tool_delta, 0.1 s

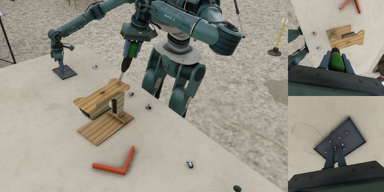R -505 771 1332, 0 100 0, 21 0 -98, 11. L -55 457 894, -29 96 1, -88 -27 -40, 34. Base. Camera 800, 0 60 80, 100 0 0

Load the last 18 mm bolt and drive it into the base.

R500500500500500500500 L500501493500500500466 B500500500
